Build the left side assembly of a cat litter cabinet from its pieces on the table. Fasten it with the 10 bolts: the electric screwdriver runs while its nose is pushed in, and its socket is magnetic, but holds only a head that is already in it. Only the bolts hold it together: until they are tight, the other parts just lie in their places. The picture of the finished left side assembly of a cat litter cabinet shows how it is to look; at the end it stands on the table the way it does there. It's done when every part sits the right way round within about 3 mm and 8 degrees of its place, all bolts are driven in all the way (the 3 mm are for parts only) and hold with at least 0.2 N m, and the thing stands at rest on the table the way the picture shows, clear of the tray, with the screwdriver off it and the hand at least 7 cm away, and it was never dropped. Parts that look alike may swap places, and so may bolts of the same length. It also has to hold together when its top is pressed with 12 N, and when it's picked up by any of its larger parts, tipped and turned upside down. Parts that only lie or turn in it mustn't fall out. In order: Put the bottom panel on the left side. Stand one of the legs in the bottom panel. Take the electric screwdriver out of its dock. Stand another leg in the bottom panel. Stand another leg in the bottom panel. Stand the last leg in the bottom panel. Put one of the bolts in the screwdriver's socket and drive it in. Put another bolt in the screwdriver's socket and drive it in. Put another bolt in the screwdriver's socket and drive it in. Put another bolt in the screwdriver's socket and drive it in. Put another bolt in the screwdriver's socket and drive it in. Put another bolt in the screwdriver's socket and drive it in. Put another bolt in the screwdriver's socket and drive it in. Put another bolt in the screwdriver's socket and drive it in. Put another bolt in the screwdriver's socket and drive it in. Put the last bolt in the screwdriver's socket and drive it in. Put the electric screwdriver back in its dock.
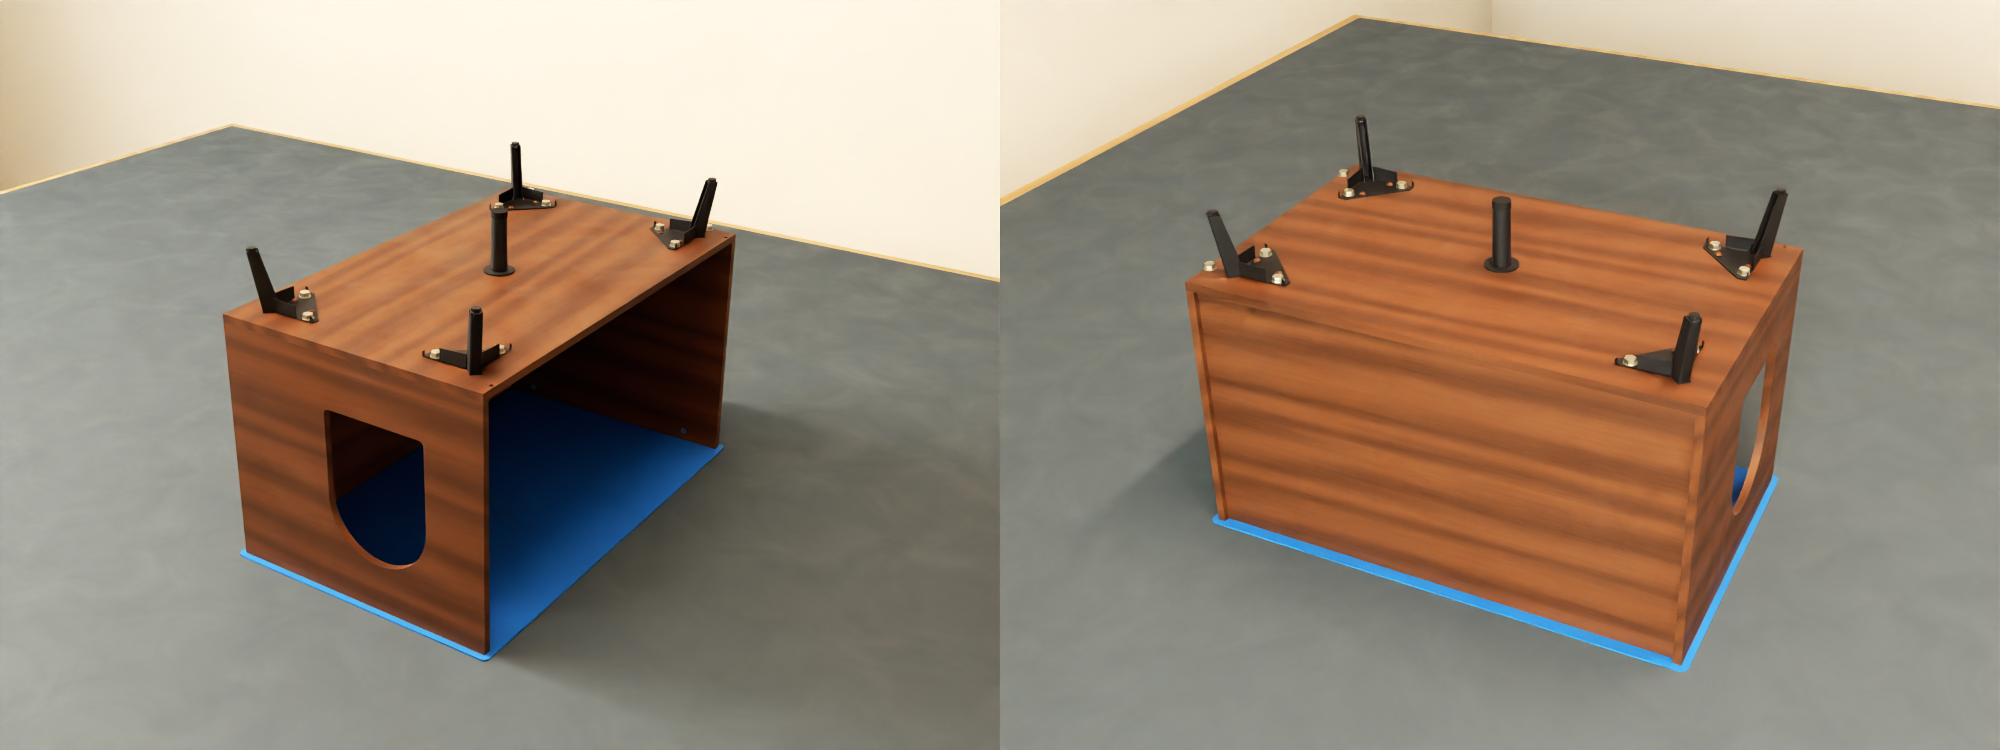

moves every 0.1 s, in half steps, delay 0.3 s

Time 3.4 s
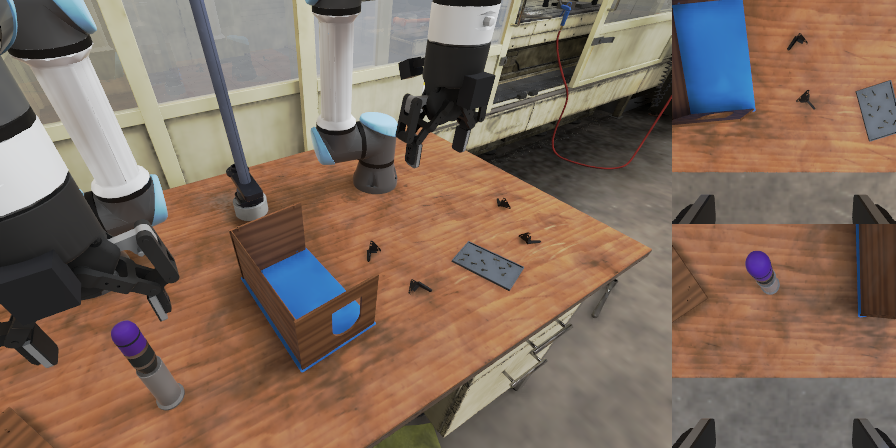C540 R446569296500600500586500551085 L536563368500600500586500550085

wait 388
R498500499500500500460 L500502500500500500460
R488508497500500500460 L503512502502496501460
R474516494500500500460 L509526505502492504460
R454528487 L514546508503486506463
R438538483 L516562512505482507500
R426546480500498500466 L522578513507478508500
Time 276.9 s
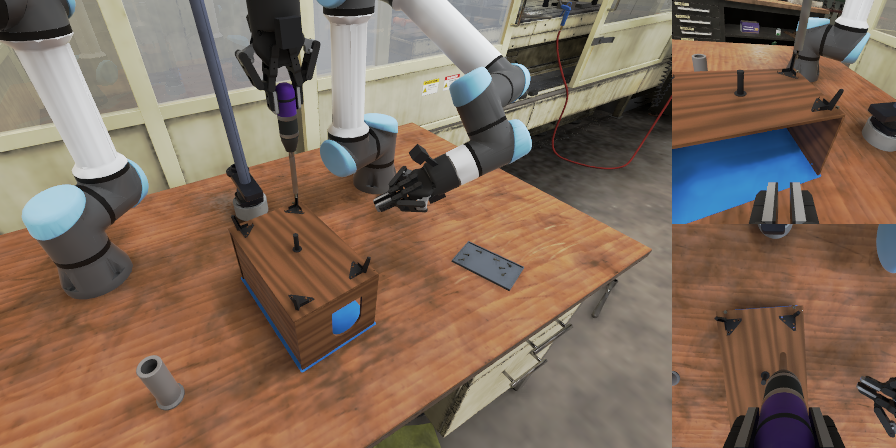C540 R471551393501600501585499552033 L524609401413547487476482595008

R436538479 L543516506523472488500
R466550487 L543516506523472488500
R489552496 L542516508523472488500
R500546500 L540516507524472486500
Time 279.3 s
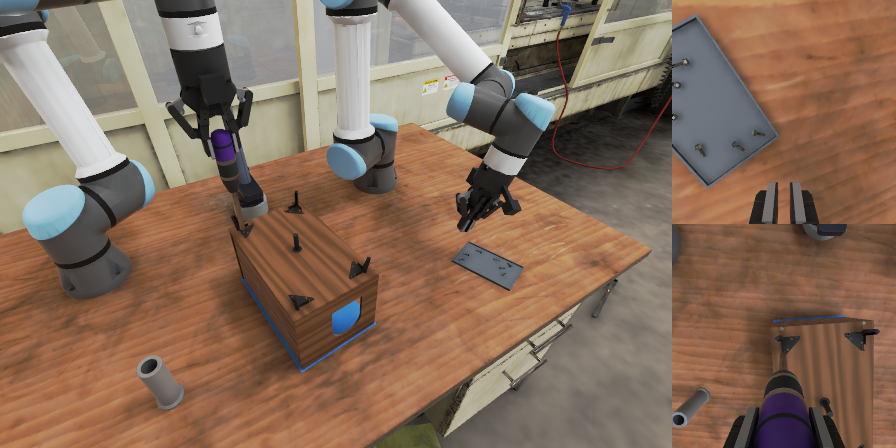C540 R449567386500600500585499552033 L577634411475597494409474468008

L530536508522474490500
L528540507519476491500
L524542507517480491500
L515540506513488494500
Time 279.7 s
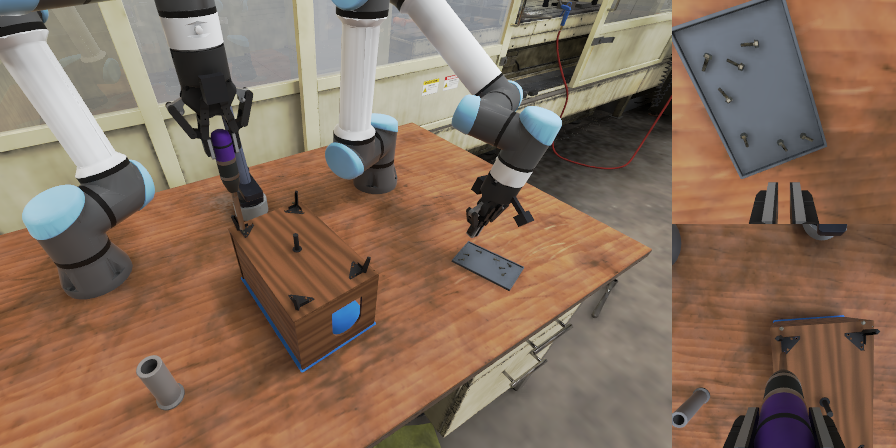C540 R449567386500600500585499552033 L584641413483598507417489446008

L505532503
L502518501
L500506500
hold
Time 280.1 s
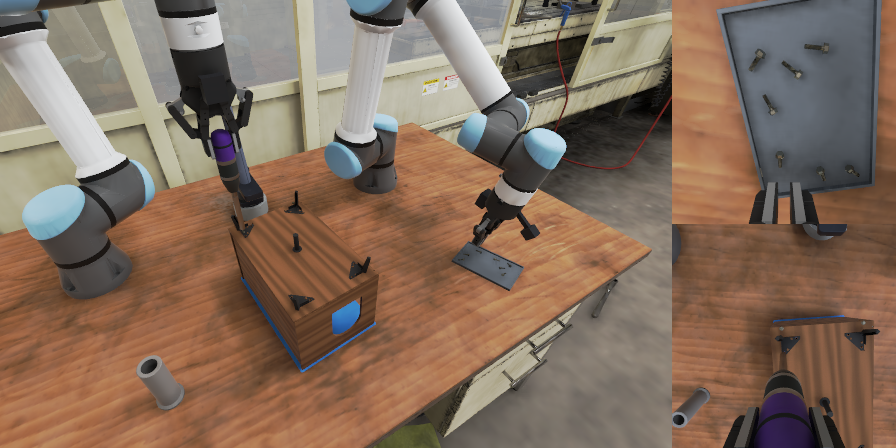C540 R449567386500600500585499552033 L588649414486598516424500435008

hold
hold
hold
hold
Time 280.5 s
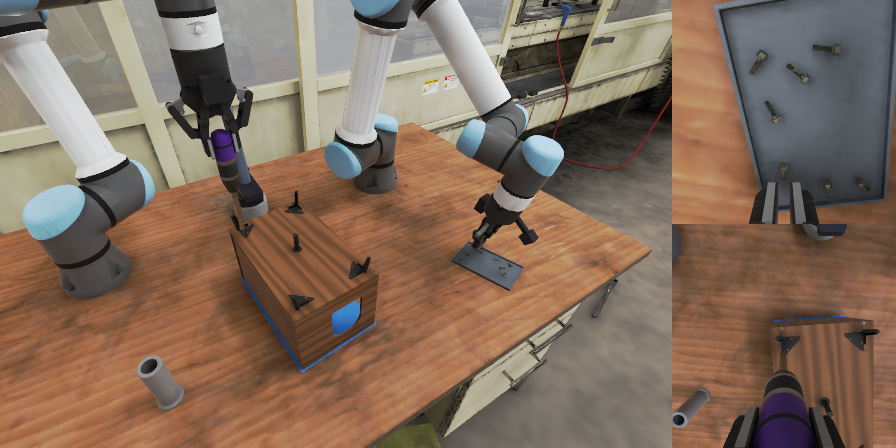C540 R449567386500600500585499552033 L589651414486598516424500436008

hold
hold
hold
hold
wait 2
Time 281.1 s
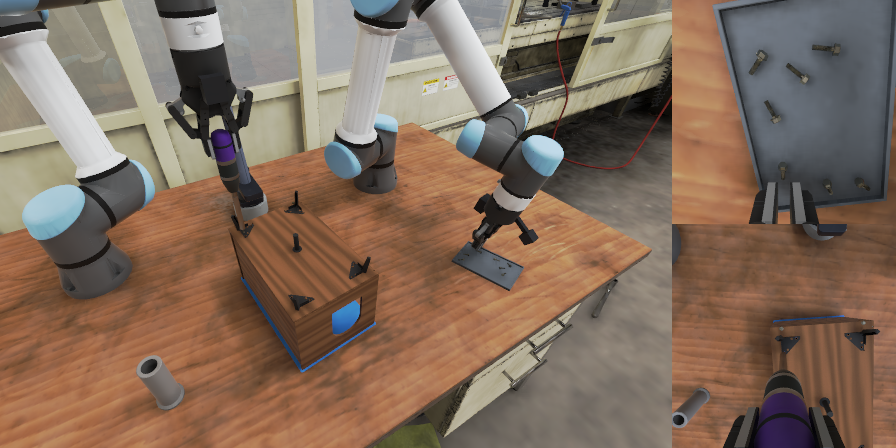C540 R449567386500600500585499552033 L588651414486598516424500436008

hold
hold
hold
hold
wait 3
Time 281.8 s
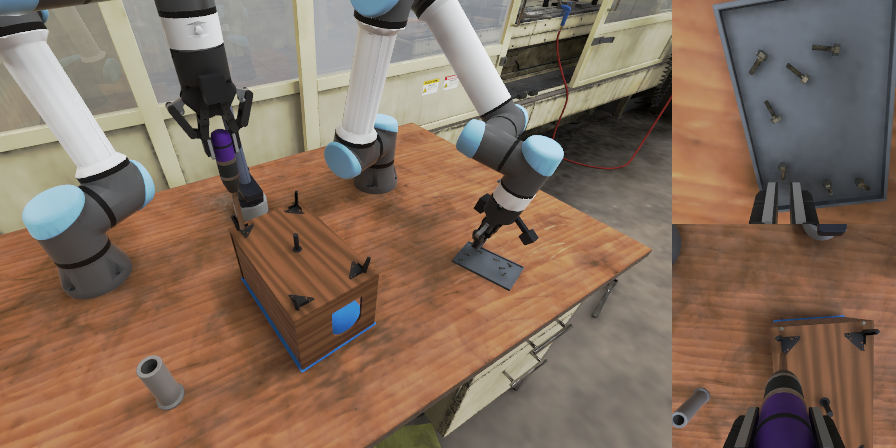C540 R449567386500600500585499552033 L589651414486598516424500436008

hold
hold
hold
hold
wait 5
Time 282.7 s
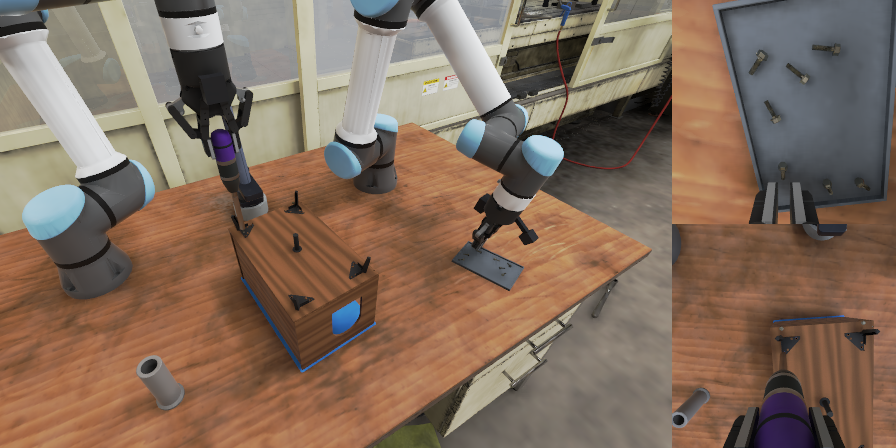C540 R449567386500600500585499552033 L589651414486598516424500436008

hold
hold
hold
hold
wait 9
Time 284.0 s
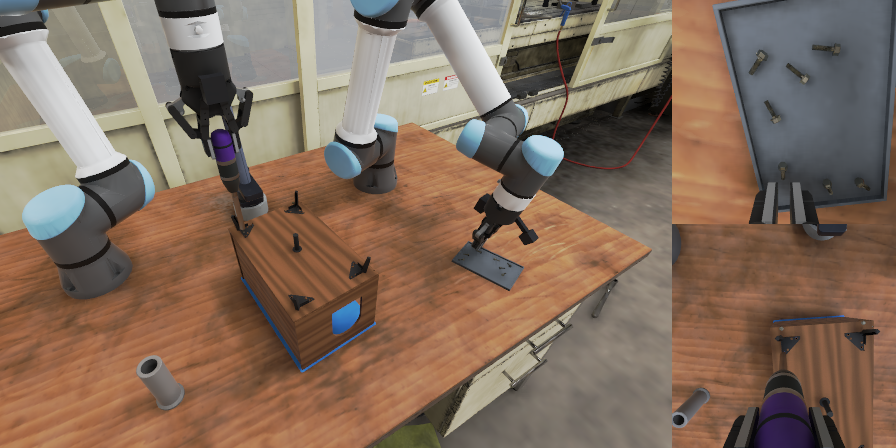C540 R449567386500600500585499552033 L588651414486598516424500436008

R502500501
R502504501 L500504500
R502508501 L500508500
L500510500
R500500500 L500510500
R500500500 L500508500
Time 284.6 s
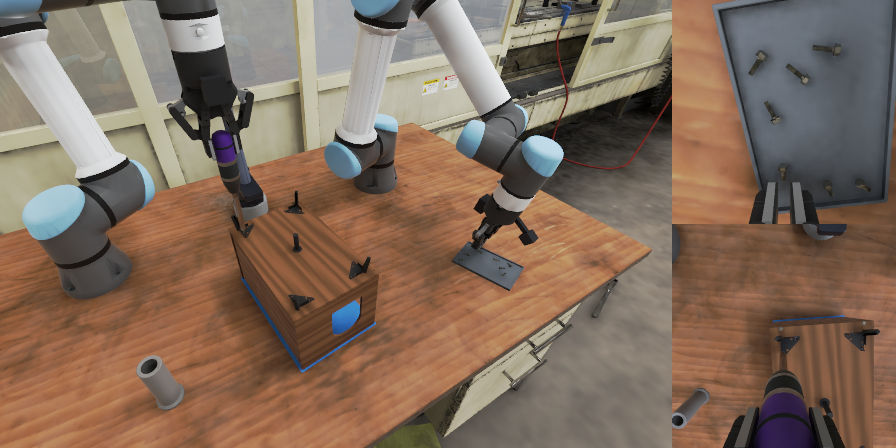C540 R449568386500600500585499552033 L589652414486598516424500436008

R500504500 L500508500
R500504500
R500504500
R500504500
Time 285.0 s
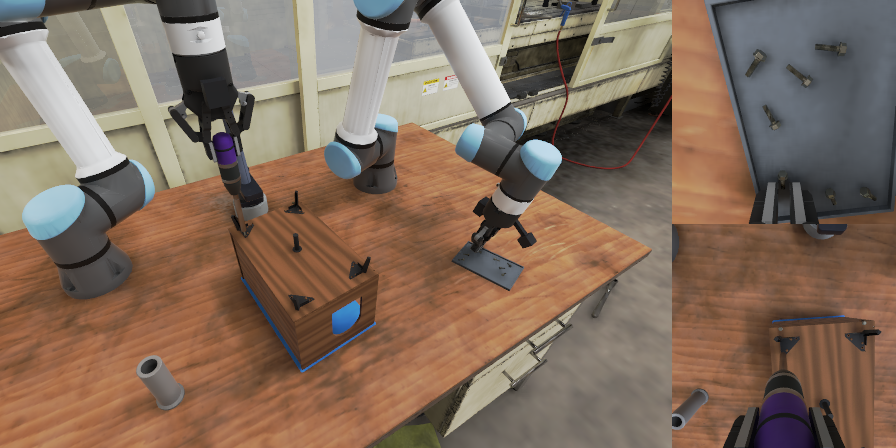C540 R449569386500600500585499552033 L589653414486598516424500436008

R500504500
R500504500
hold
R500500500
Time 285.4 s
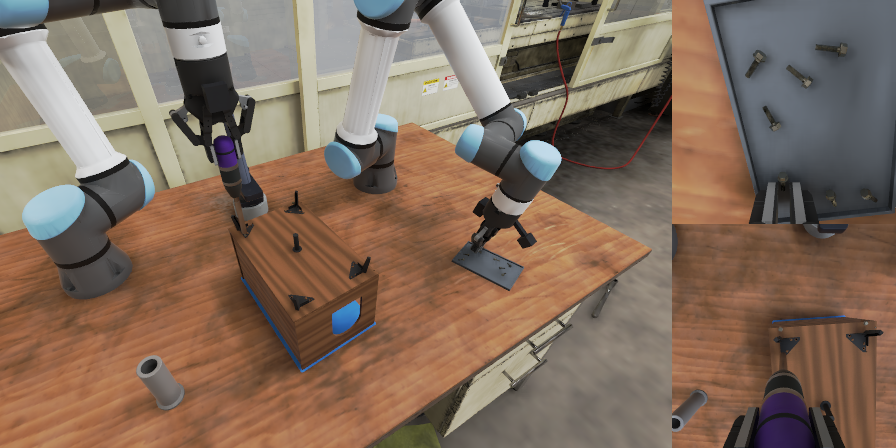C540 R449570386500600500585499552033 L588653414486598516424500436008

hold
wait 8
L500502500500500500495
R500502500
R501506498 L500504500
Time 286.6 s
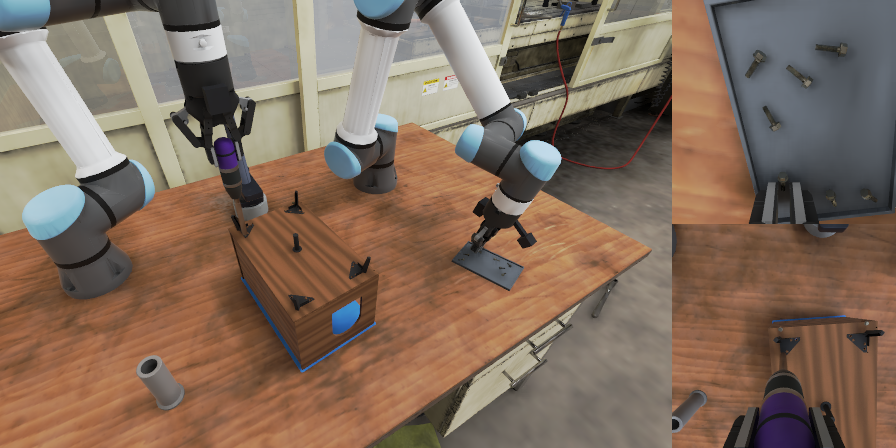C540 R449571386501600500585499552033 L589653414486598516424500436008

R501508498
R500510500 L500502500
hold
L500500500
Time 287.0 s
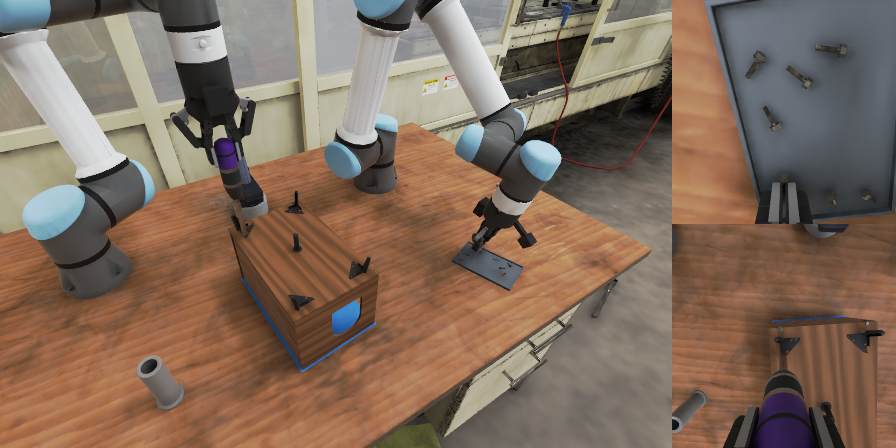C540 R449571386500600501585499552033 L589653414487598516424500436002

L500490500
L500478500
L500474500
L499478502
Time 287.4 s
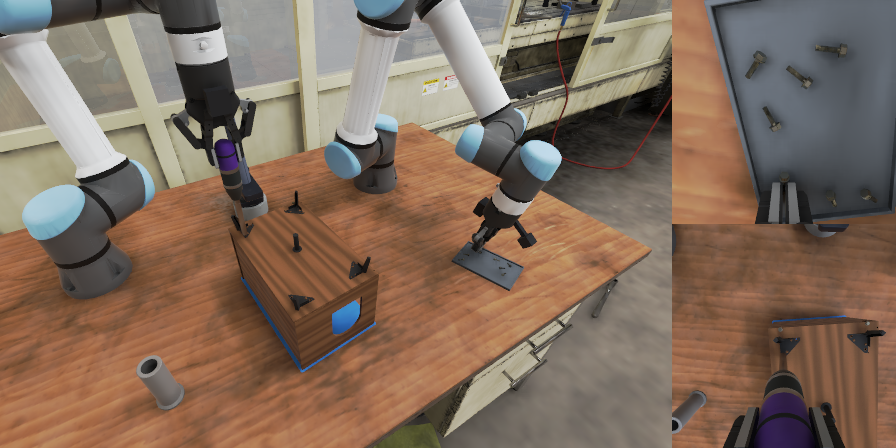C540 R449571386500600501585499552033 L588653414486598516424500436002

L500486500
hold
hold
hold
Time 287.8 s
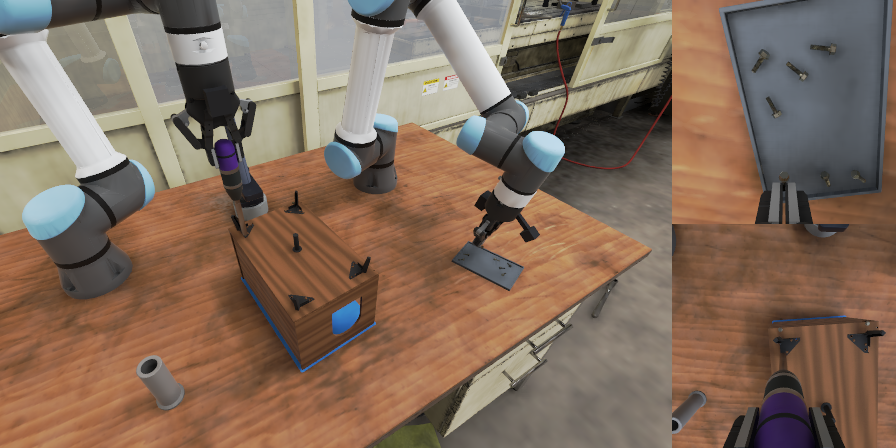C540 R449571386500600501585499552033 L589648414487598516424500436002

R500506500
hold
hold
hold
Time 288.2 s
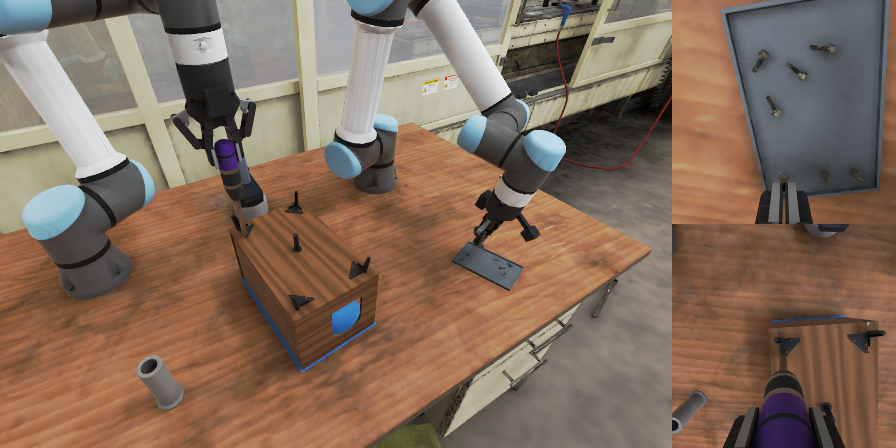C540 R449571386500600501585499552033 L589648414486598516424500436002

hold
hold
hold
hold
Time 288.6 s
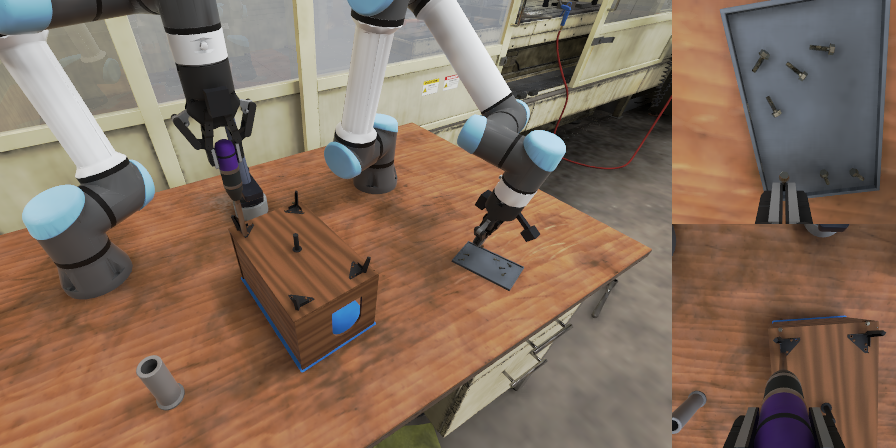C540 R449572386500600501585499552033 L589648414486598516424500436002

hold
L498492499
R500506500 L496478500497502501500
L486464496492506502500
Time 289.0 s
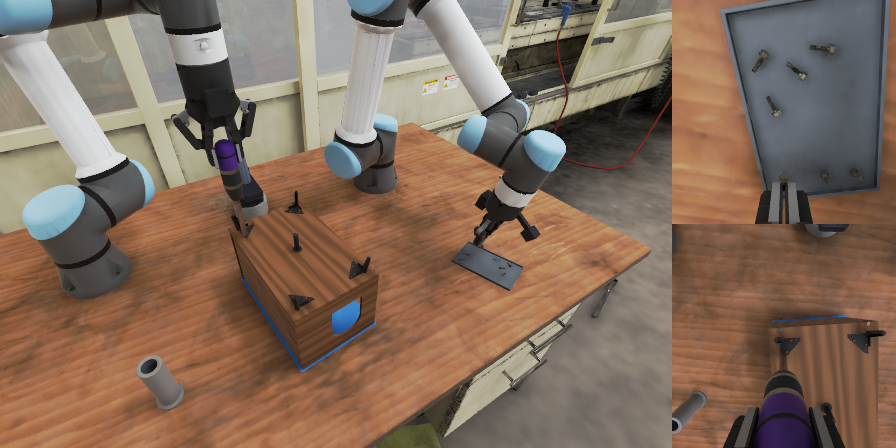C540 R449572386500600501585499552033 L589648414486598516424500436002

L473458496485514503500
L460456493479520504500
R500506500 L452458491475522504500
L449464491474524505500
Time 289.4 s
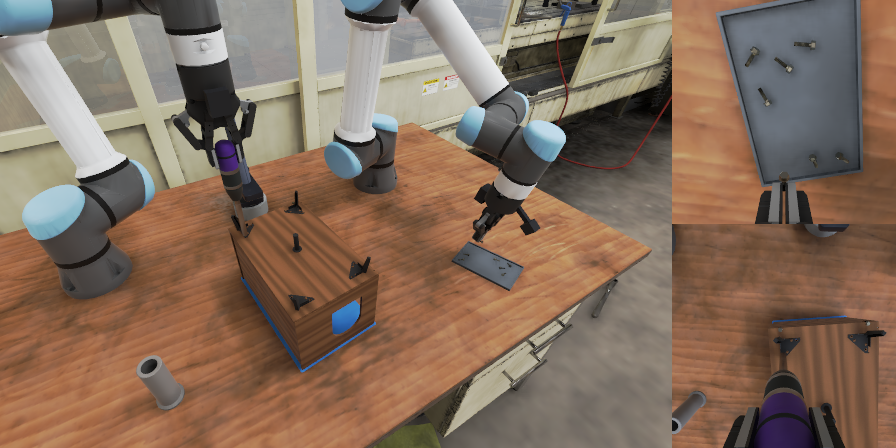C540 R449572386500600501585499552033 L585641414486598511420495440002

L448468490474526505500
L448470490472526504500
R500506500 L448472490472524504500
L448474490473524507500
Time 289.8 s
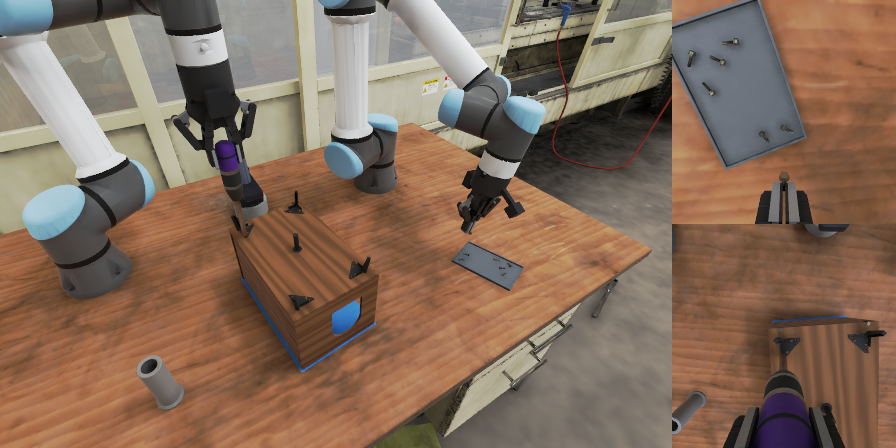C540 R449572386500600501585499552033 L574633412483598494411483457002

R500506500 L450474490473526507500
L450476490474526505500
L448476490474524505500
L445478491473524507500
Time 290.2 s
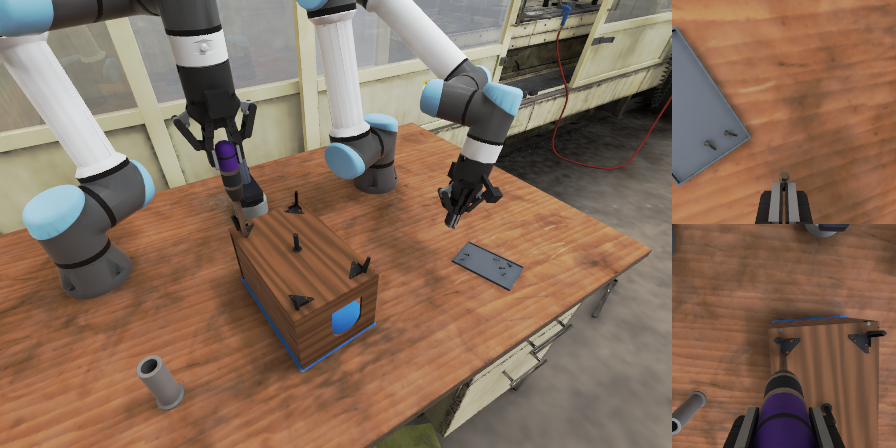C540 R449572386500600501585499552033 L563627410477595478406473480002

L447478492471526506500
R500506500 L449478491472526504500
L448478490474526505500
L448480490473526507500
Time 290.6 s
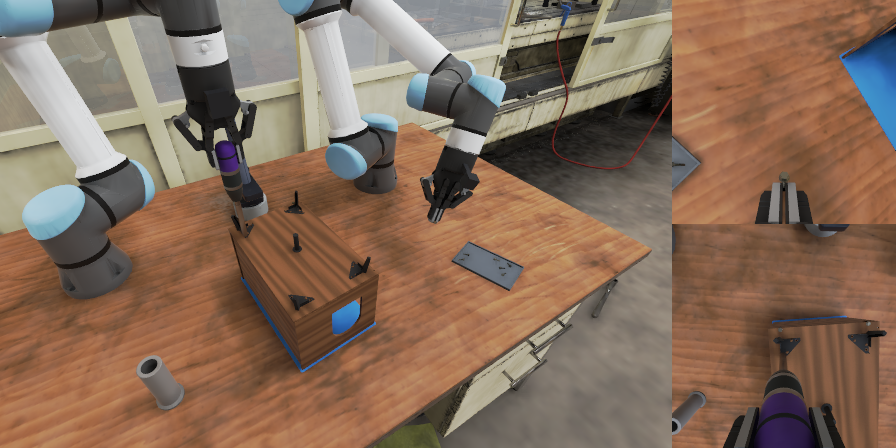C540 R449572386500600501585499552033 L551622408469588464405468504002

R500506500 L447482492473524507500
L447480492473524507500
L447480492473526507500
L447482492474526505500
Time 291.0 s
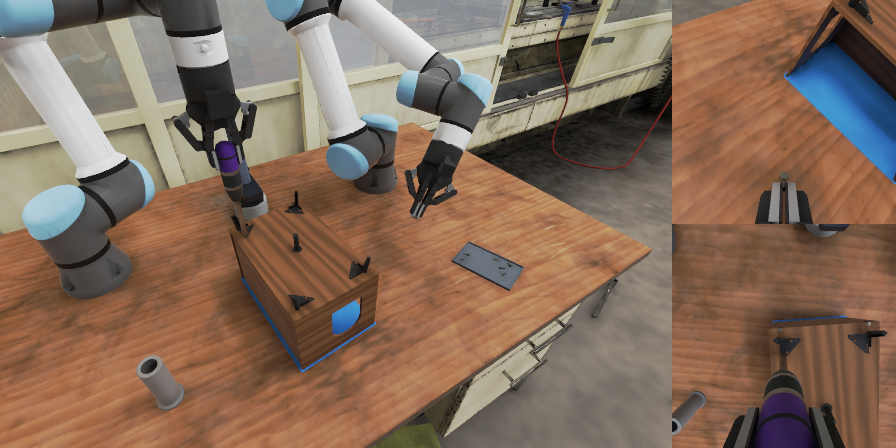C540 R449572386500600501585499552033 L540618406458578454409468528002

L447482492474526505500
L447480492473526507500
L449480491473526507500
R500506500 L448482493471526506500
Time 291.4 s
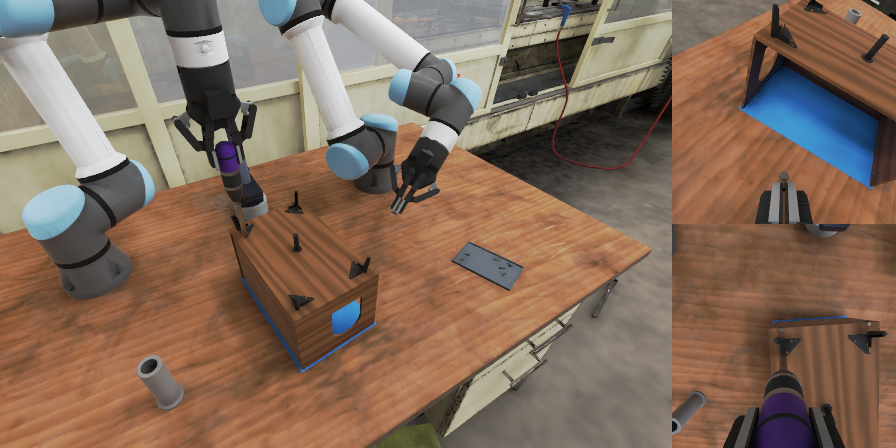C540 R449572386500600501585500553033 L528614404446567448418473550002

L448484493471526506500
L447484492474526505500
R500506500 L447484492474526505500
L450484494475524506500
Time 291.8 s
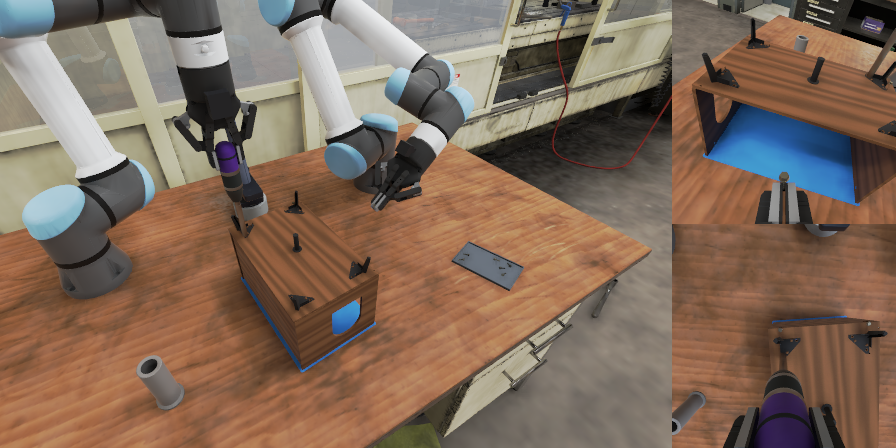C540 R449572386500600501585500552033 L517610403434553447430483570002

L456486495478522506500
L465490496482518503500
L474494497486514504500
L486496496494508503500
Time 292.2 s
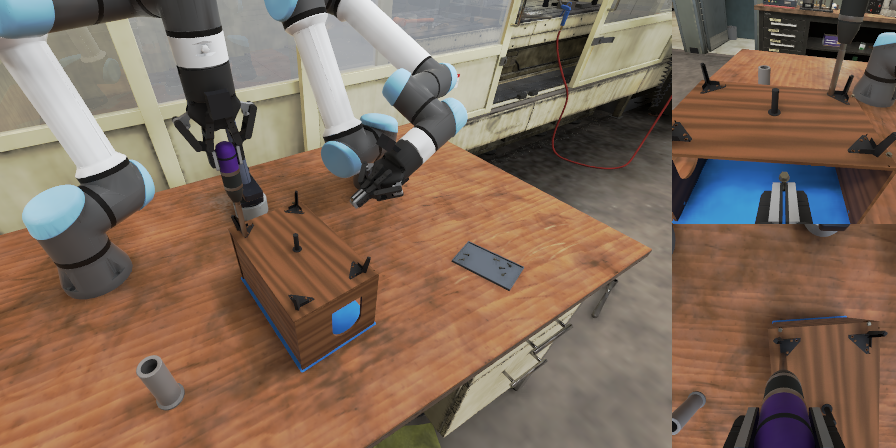C540 R449573386500600501585500552033 L506606402424542451444495583002

hold
L500500500499500502500
hold
hold
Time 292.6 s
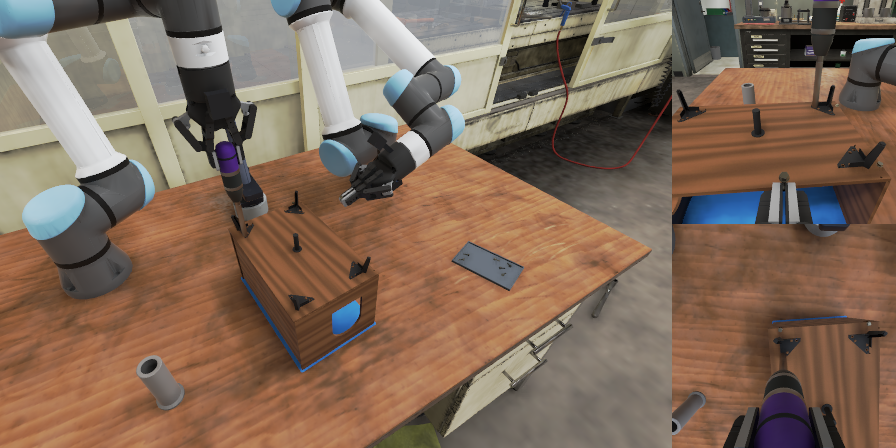C540 R449573386500600501585500552033 L502605401420538453450500586002

hold
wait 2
R500500500
R500490500
R500478500
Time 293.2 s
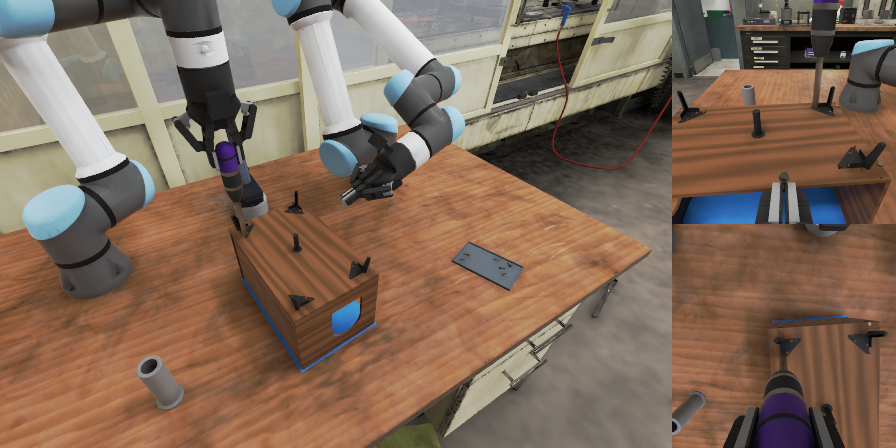C540 R449573386500600501585500552033 L503605401420537453449500586002

R500462500
R500454500
R500454500
R500462500
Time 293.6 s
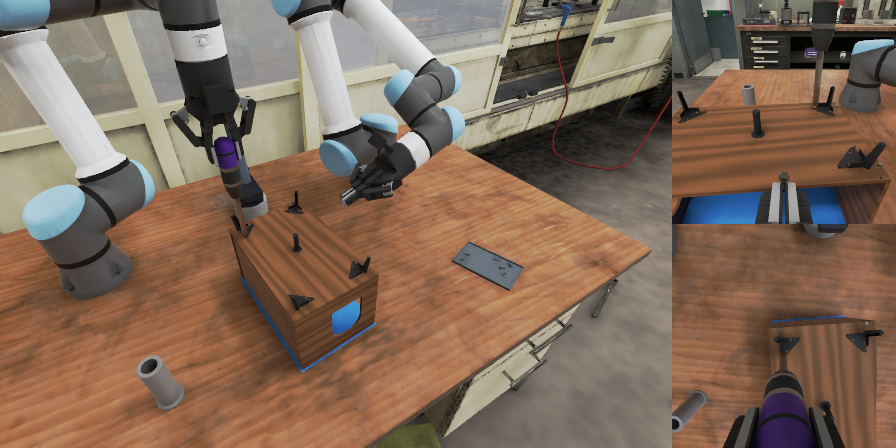C540 R449568386501600500585499552033 L503605401420537453449500586002

R500470500
R500480500
hold
hold
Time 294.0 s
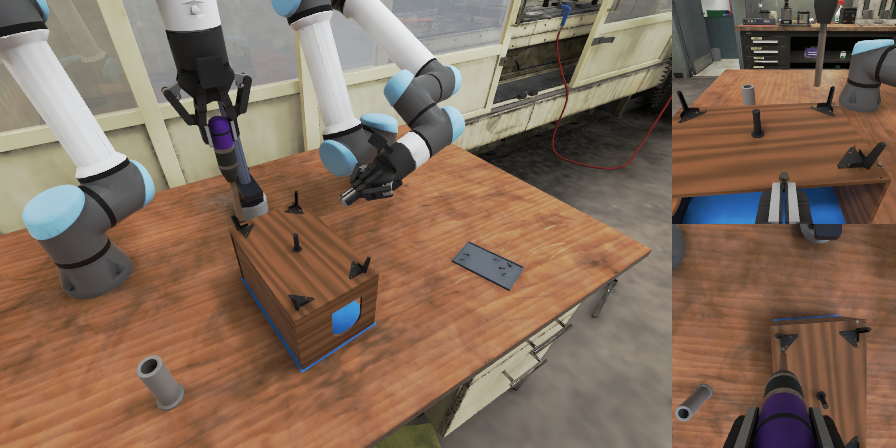C540 R449560386501600500585499552033 L503605401420537453449500586002

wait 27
R500496500
R503486502
R511472504500502500500
R532460509500506500500
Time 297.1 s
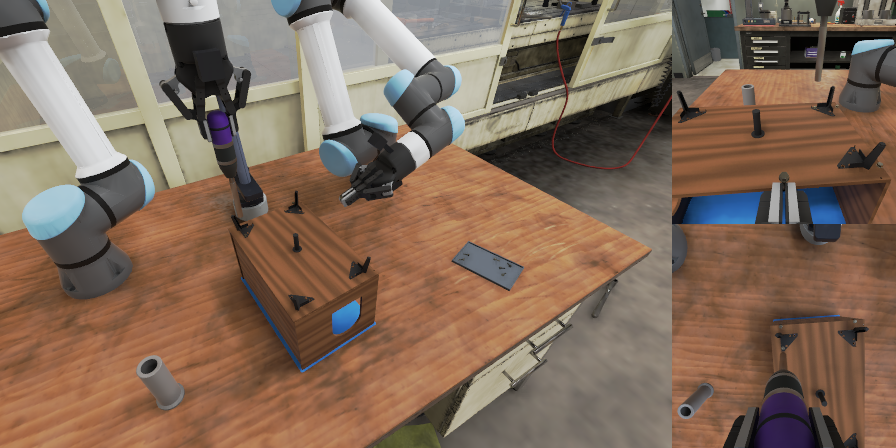C540 R449559386500600500585499552033 L503605401420537453449500586002

R552456514500510500500
R574458520500512500500
R591462523502516501500
R599470525502518501500
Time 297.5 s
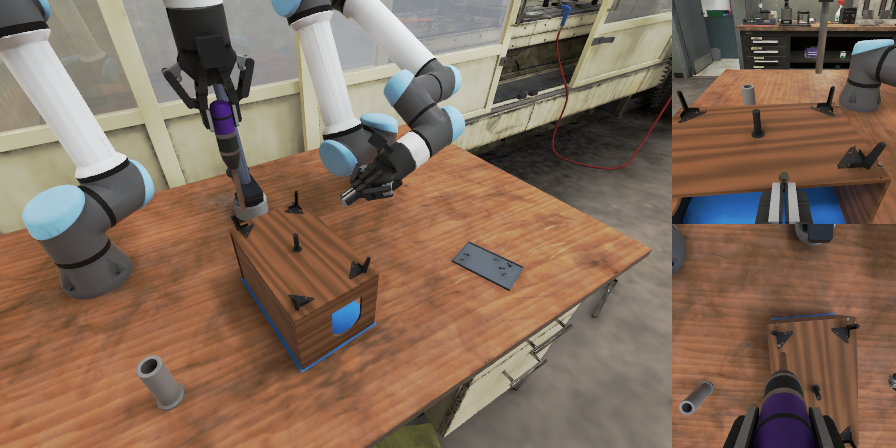C540 R454552387501600500587499550033 L503605401420537453449500586002

R598478527501516498500
R599486528501516498500
R599492528501518498500
R592506526501516498500
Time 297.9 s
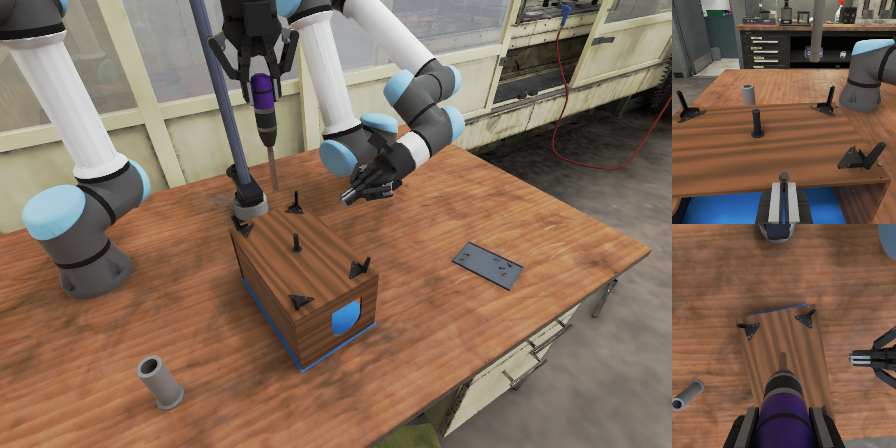C540 R474545392500600500592500539033 L502605401420537453449500586002

R576516521501514498500
R553524512501510498500
R526526506
R508516502
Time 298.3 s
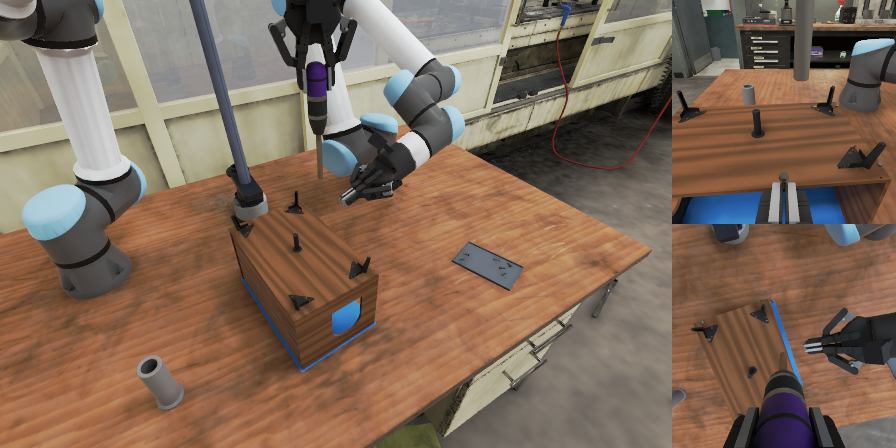C540 R494545398501600500596499527033 L503605401420537453449500586002

R500506500500500500500
hold
R500498500
hold
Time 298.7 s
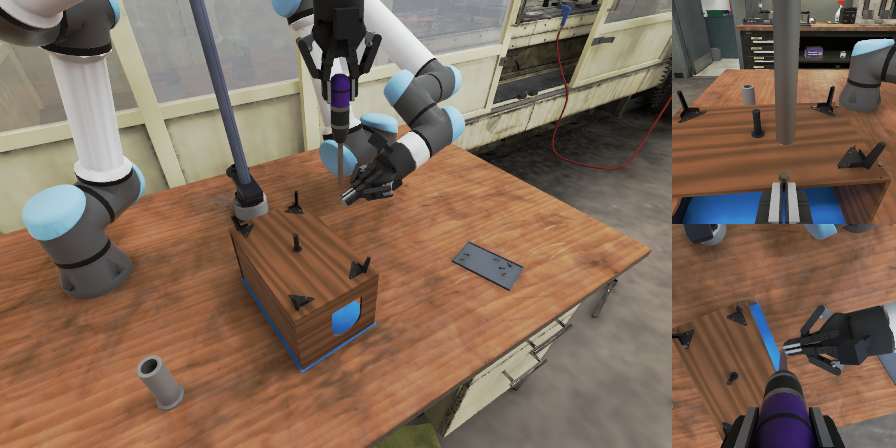C540 R500549399501600500597499524033 L503605401420537453449500586002

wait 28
R501506498
R501516498
R503520499
R502520501
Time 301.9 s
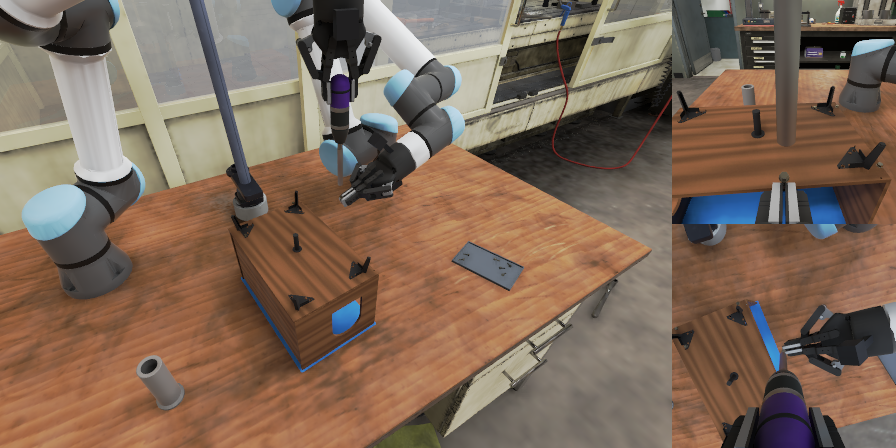C540 R500550399501600500597499524033 L503605401420537453449500586002

R500518500
R500516500
R500510500 L500498500
R500506500
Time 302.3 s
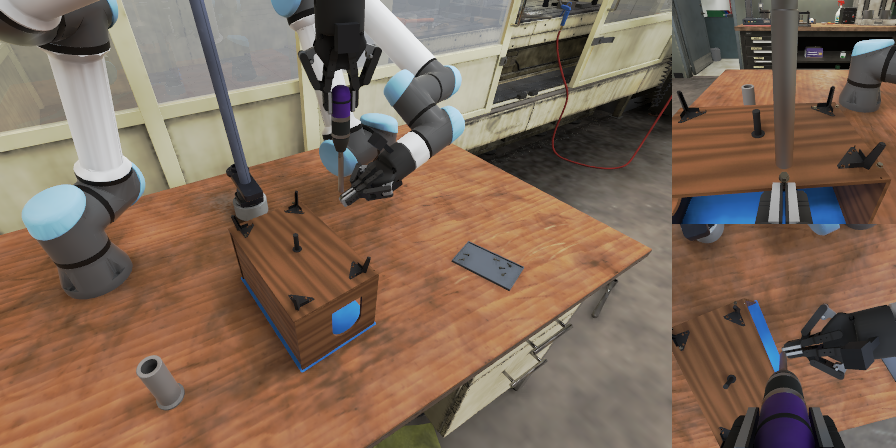C540 R500555399501600500597499524033 L503605401420537453449500586002

R500500500500492500500
R500500500500488500500
R500500500500504500500
R500500500500520500500
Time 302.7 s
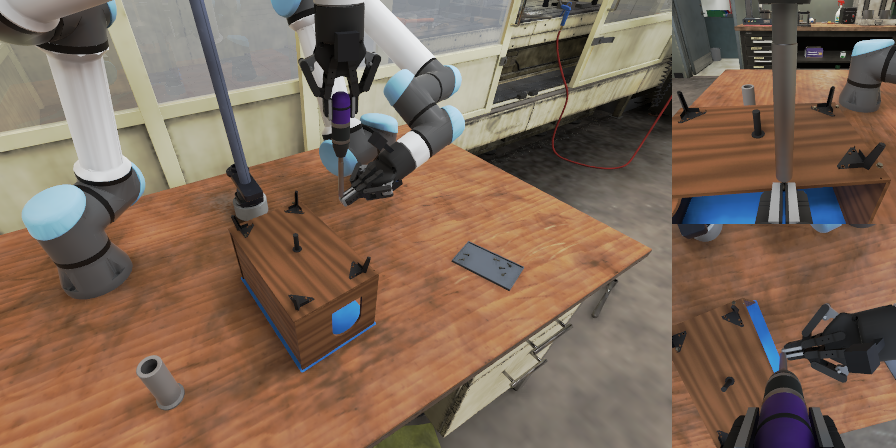C540 R500556399501600500596499526033 L503605401420537453449500586002

R500500500500512500500
R500500500500494500500
hold
R500500500500496500500
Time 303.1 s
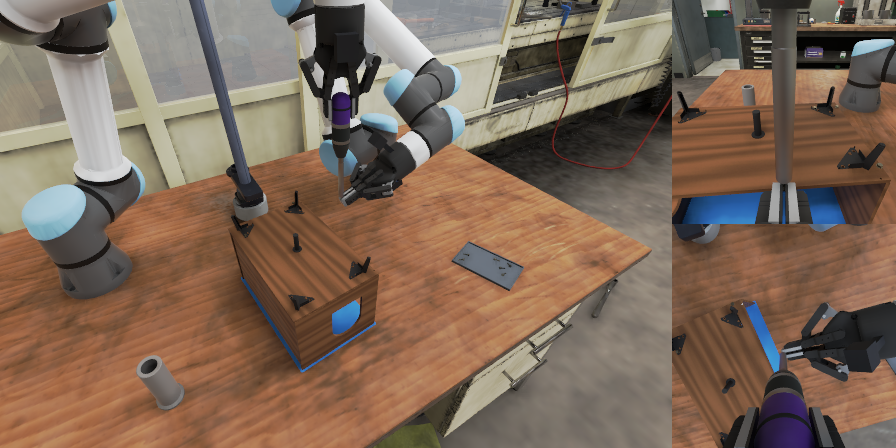C540 R500557399501600500598499521033 L503605401420537453449500586002

hold
hold
hold
hold
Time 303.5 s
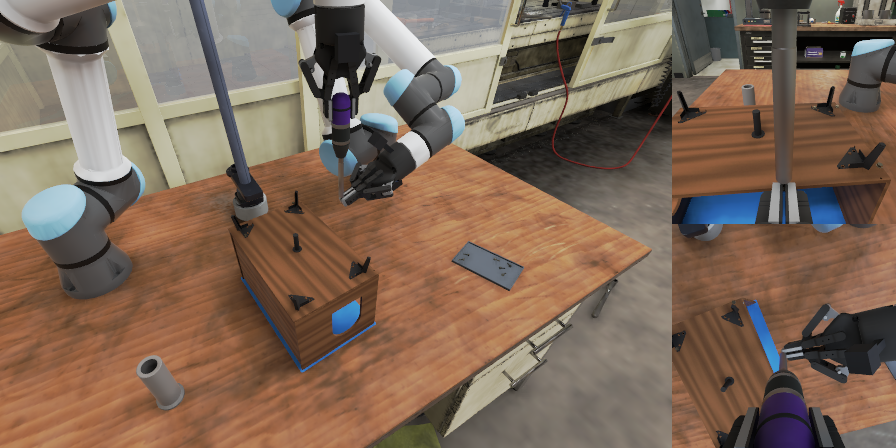C540 R500557399501600500597499525033 L503605401420537453449500586002

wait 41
L500500500500500500506
hold
hold
R493492496 L509500505
R482484492 L521500512500502500497
R463478488 L538504518499504497500
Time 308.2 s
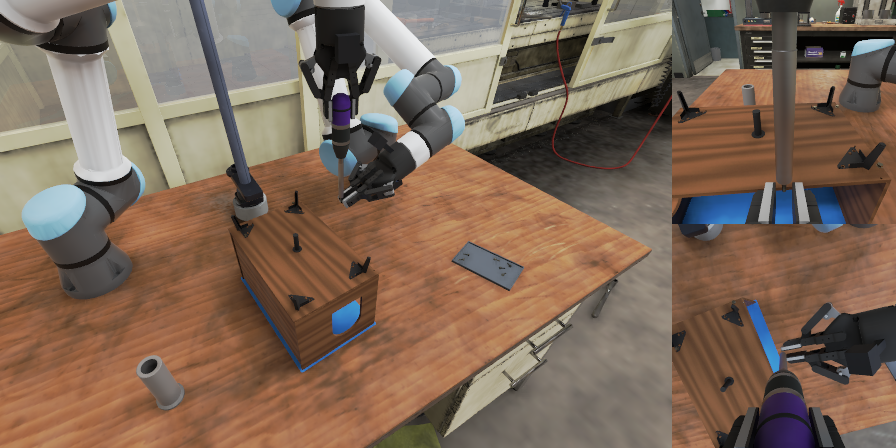C540 R500557399501600500597499525033 L503605401420537453449500586012

R444478486 L558508524501508494500
R426478484 L574516525503516488506
R412480488 L583524521502524480500
R404486490 L585530517501530478500
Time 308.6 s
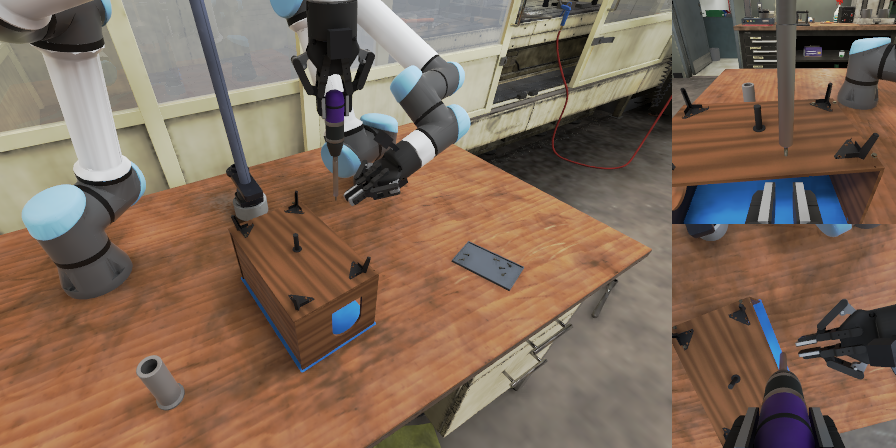C540 R494554397501600501597499525033 L509606404420538454451501587012

R402492494 L582530513502530476500
R401500495 L577532510502530476500
R401506495 L574534508502530476500
R412520495 L571536505502530476500
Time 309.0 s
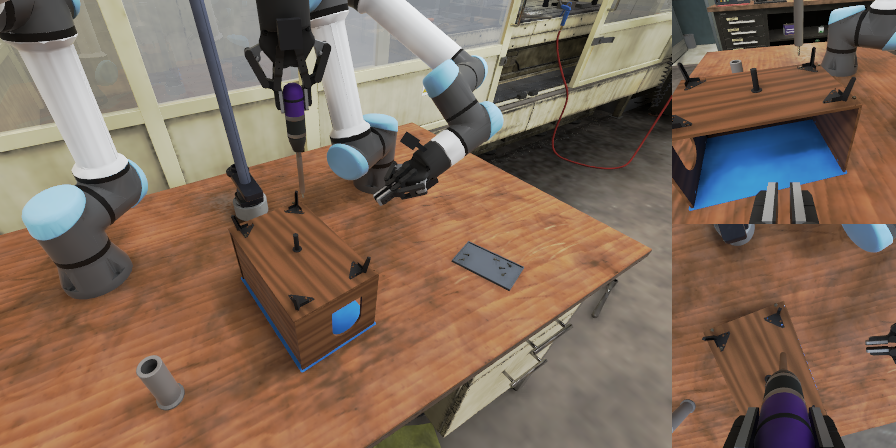C540 R474551395501600501597499525033 L527611408419549468467506594008

R429534498 L570536504501528475500
R454544499 L570536504501528475500
R481548501 L568536503502530473500
R498546499 L566538502503530474500
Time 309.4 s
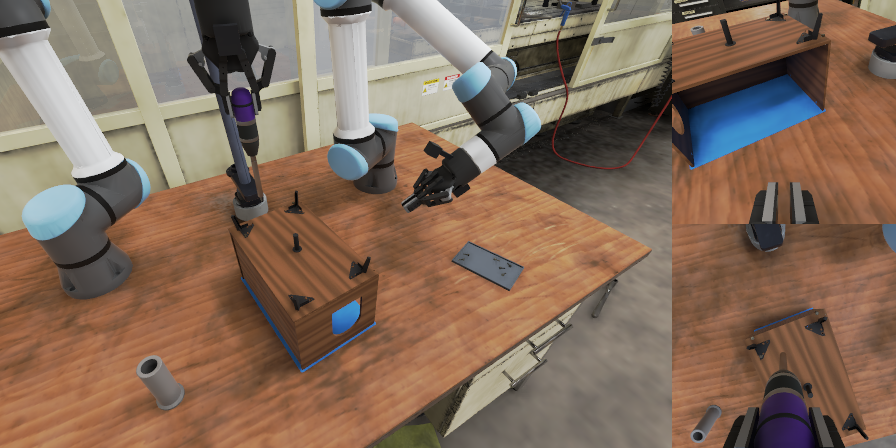C540 R455555394501600501597499525033 L543618410424563485489510599008

R501536498 L565540503502528476500
R500520500 L565542503501528475500
R500508500 L564546501501528475500
L564550501502528473500
